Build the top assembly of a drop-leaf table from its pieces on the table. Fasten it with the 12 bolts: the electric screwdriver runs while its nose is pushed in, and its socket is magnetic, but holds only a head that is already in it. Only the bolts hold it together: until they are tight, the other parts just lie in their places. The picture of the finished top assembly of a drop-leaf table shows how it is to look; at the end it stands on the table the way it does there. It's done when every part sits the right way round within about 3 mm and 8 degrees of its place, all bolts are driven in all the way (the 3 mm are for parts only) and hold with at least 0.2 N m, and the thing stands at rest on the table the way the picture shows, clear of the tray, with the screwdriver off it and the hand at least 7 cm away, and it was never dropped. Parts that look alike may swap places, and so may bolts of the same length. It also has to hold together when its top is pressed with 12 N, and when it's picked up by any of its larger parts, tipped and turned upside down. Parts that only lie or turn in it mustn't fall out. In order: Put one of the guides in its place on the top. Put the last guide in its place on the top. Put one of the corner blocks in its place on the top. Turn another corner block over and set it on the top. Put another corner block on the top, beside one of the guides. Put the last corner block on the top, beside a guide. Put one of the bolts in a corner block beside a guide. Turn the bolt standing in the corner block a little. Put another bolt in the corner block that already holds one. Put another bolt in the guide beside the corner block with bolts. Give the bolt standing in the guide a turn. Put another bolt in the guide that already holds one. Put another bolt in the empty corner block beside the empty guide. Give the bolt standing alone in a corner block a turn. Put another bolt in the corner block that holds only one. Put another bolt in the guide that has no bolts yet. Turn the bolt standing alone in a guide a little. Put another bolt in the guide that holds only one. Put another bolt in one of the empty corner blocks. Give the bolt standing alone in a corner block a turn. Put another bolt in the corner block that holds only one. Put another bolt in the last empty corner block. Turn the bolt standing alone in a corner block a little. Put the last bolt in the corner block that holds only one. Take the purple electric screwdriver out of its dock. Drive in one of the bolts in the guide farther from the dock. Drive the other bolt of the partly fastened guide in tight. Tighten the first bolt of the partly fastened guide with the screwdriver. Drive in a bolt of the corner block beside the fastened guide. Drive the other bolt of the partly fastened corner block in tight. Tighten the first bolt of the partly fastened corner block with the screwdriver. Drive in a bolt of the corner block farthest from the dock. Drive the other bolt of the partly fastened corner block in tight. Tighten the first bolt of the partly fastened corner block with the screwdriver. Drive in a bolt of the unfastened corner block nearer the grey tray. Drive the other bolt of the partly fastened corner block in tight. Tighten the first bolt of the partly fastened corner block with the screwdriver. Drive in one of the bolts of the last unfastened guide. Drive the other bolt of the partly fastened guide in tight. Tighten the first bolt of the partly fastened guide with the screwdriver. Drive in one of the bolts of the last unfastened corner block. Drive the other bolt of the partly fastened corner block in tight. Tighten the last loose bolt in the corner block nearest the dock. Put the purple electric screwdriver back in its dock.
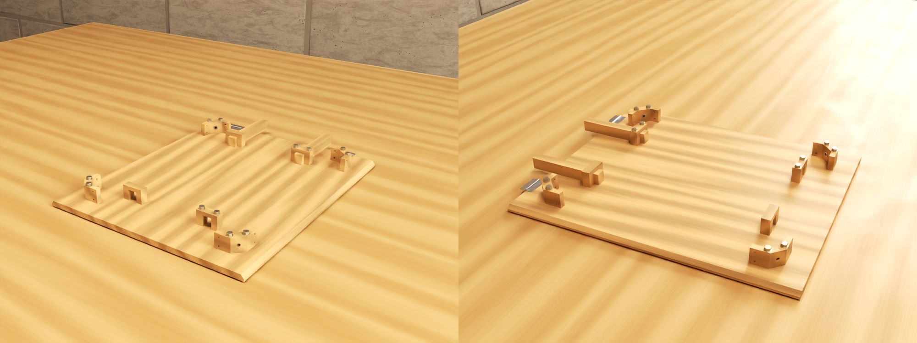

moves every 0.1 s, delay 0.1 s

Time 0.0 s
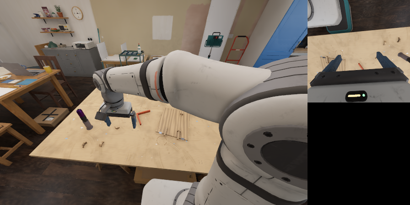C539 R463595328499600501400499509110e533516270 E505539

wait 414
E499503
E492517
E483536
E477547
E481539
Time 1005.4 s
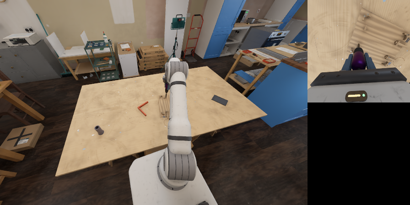C547 R534665453500600501550501413035e530567367 E481548

hold
hold
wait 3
R500501498500500500500
R499501497502500499500
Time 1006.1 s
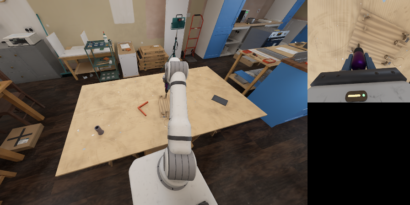C547 R534665452500600501550501413035e530567367 E481548

R498501494504500498500
R496501493505500496500
R496501491506500495500
R495502490507500495500
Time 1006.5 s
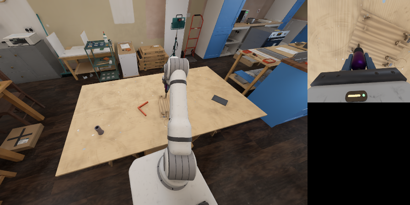C547 R533665450504600508550505413035e528562365 E481548

R495502489507500495500
R495502490507500495500
R495503490507500495500
R495503490507501495500
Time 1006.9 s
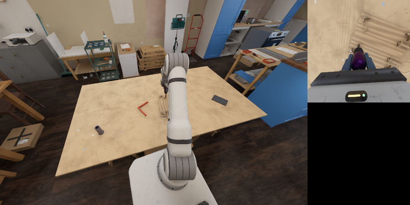C547 R531665446511597520550512414035e525554360 E481548

R495503490507500495500
R495503490506500496500
R495502491505500497500
R496501494503500498500
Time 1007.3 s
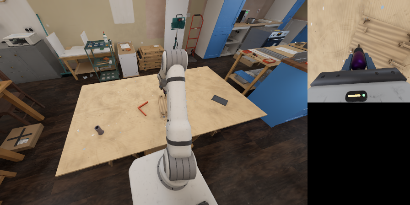C547 R529666442518593532551519416035e521549356 E481548

R497499495
R498497497501500500500
R499495499
R500491500
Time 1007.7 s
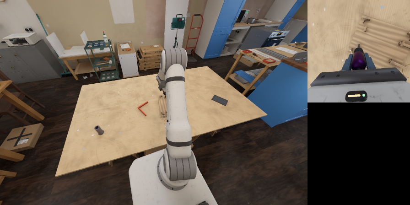C547 R528666441519592534552520417035e520548354 E481548

R500489501
R500487502498500501500
R500488504495500502500
R500490509491501505500
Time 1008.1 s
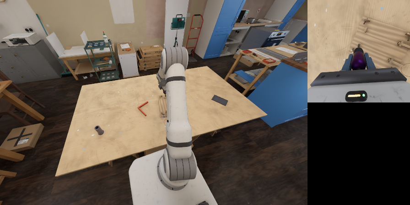C547 R528662441518593532551519416035e520546353 E481548

R500493513488501507500
R500493515486500508500
R500493514486500508500
R499493513487500508500
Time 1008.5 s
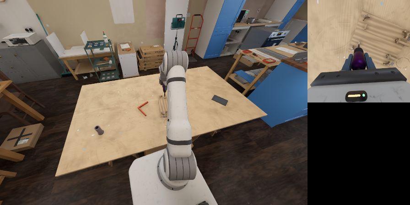C547 R528660446509598515550508414035e523551357 E481548

R500495511489500507500
R500499508493500505500
R500502504496500503500
hold
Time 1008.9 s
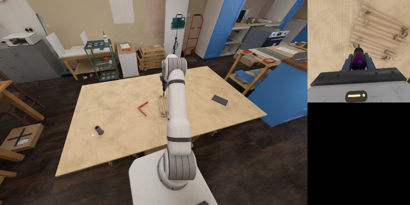C547 R527659450500600501549501413035e526561364 E481548

hold
R500499500
hold
R500499500
hold
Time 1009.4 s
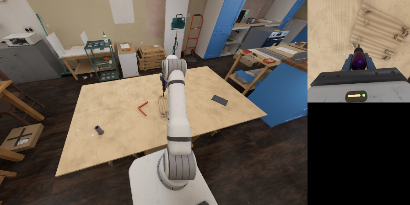C547 R527659451500600500549500413035e526563365 E481548

hold
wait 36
R502500501
R505504503
R507506504
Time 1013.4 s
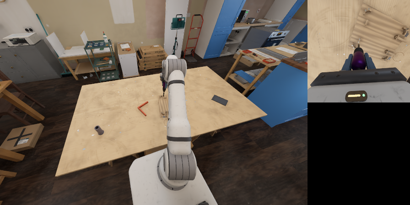C547 R528660451500600501549500413035e526563365 E481548

R507506503
R505503502
R502502501
R500501501
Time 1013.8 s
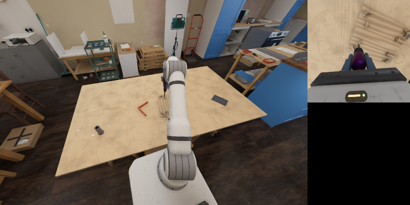C547 R530662453500600501549501413035e527566367 E481548

R499501500
hold
R500500499
R500501499
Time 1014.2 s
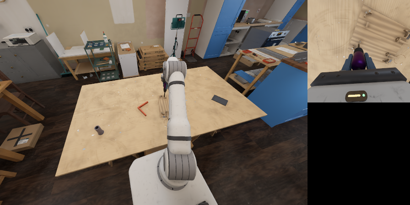C547 R530663453500600501549500413035e527566367 E481548

R500501499
R500501500
R500502500
R500503500
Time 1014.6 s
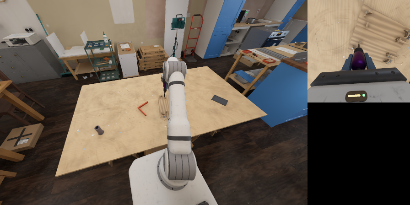C547 R530664453500600500549500413035e527567367 E481548

R500504500
hold
R500503500
R500503500
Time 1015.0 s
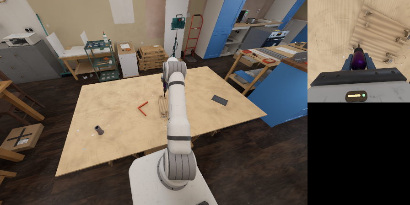C547 R530664453500600500549500413035e527567368 E481548

R500504500
hold
hold
hold
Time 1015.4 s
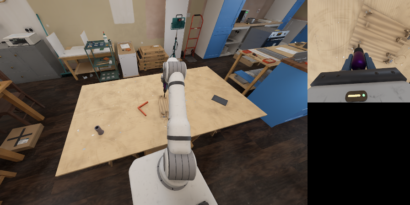C547 R530665453500600500549500413035e527567368 E481548

hold
hold
hold
hold
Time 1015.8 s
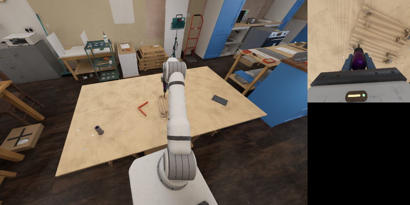C547 R530665453500600500549500413035e527567368 E481548

hold
hold
hold
R500503499
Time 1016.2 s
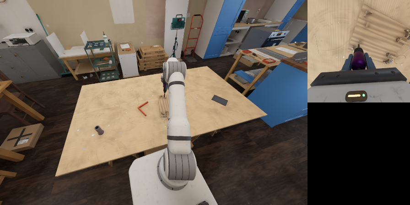C547 R530665453500600500549500413035e527567368 E481548

hold
R500505500
hold
R500505500
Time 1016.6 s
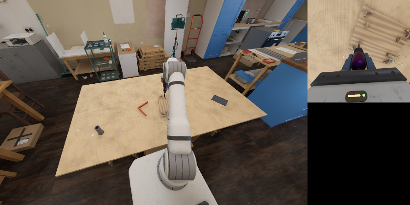C547 R530665453500600501549500413035e527567368 E481548

hold
hold
hold
R501505499
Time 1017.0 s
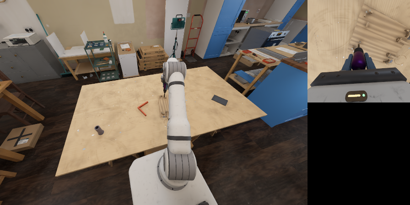C547 R530665453500600500549500413035e527568368 E481548

hold
hold
R500504500
hold
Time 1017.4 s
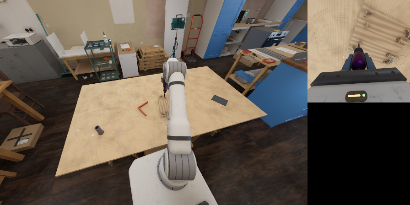C547 R530665453500600501549501413035e528567368 E481548

R500505500
hold
hold
hold
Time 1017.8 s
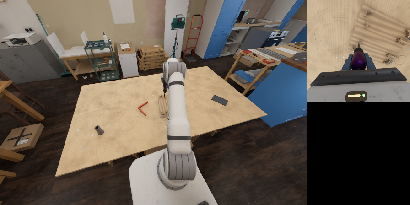C547 R530666453500600501549501413035e527568368 E481548

hold
hold
hold
hold
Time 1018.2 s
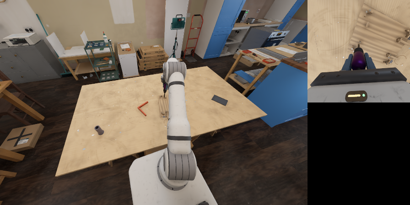C547 R530666453500600501549500413035e527568368 E481548

hold
R500505500
hold
hold
hold
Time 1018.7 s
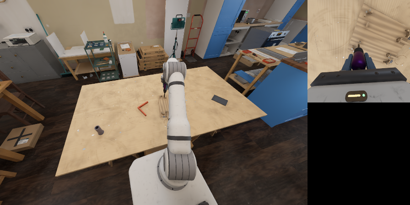C547 R530666453500600500549500413035e527568368 E481548

hold
hold
R500505500
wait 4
R500504500
R500502500
R500500500
R500499500
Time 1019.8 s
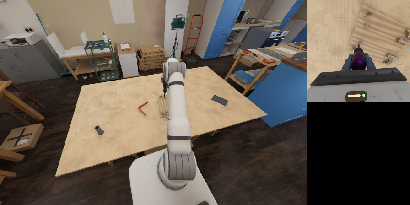C547 R530666453500600500549500413035e527568368 E481548

R500499500
hold
hold
hold
hold
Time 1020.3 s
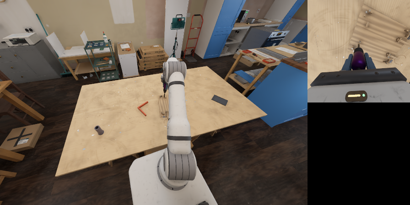C547 R530665453500600500549500413035e527567368 E481548

hold
hold
hold
hold
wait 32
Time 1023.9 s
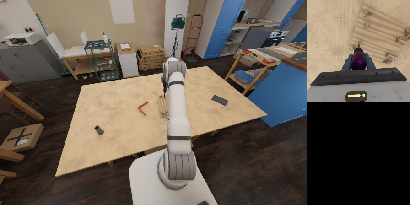C547 R530665453500600500549500413035e527567368 E481548

hold
R498501499500500499500
R496500499500500497500
R493500499500500494500
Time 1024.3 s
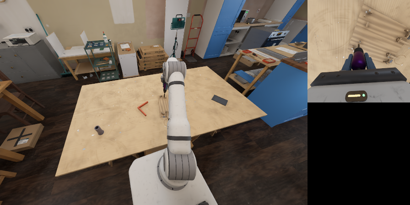C547 R530665453500600501549500413035e527567367 E481548

R491501499499500493500
R490501499499500492500
R490501499499500491500
R489502499499501491500
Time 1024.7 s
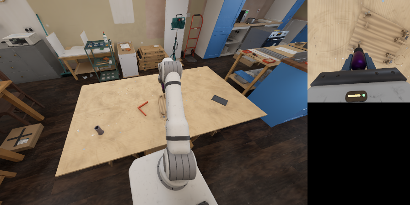C547 R526665453511599501549495413035e522567367 E481548

R489503499499501491500
R488503499499500491500
R487503499499500491500
R488503500499500491500
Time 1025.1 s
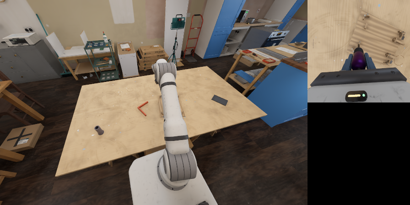C547 R521666452527596501547488413035e516569368 E481548

R489503500499500493500
R492502499499500495500
R494500499499500497500
R496498499499500498500
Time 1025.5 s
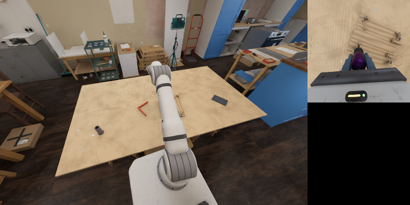C547 R517667452538592500546482413035e510573369 E481548

R497496499
R499493499
R500490500
R500488500501500501500
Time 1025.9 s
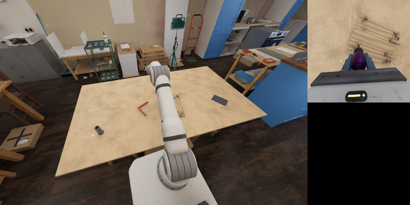C547 R517665452539592499545480413035e509574369 E481548

R500487501501500503500
R502489503500500507500
R503492505500500511500
R504494507500500515500
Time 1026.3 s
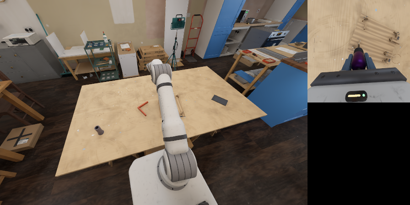C547 R517661453532595500547484413035e510571368 E481548

R503493507500500516500
R504493507501500516500
R503493507501500515500
R502496505501500512500
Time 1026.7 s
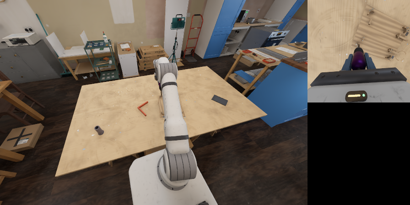C547 R518659456511599500549495413035e517570368 E481548

R502501503500500508500
hold
R500501500
hold
